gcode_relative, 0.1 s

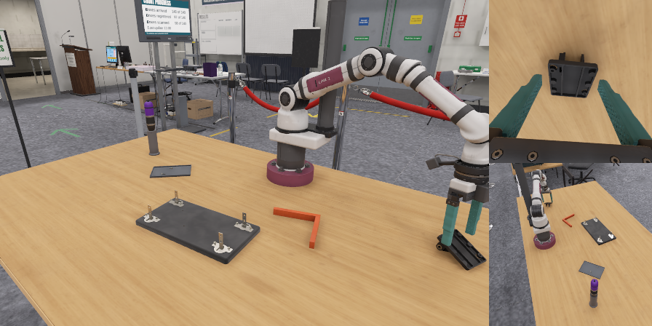R 139 527 815, 4 7 -100, -90 43 0, 80. Camera 907 504 1232, -73 -57 -38, -62 79 0

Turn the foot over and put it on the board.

G91 G1 X0.3 Y0.1 Z-0.9
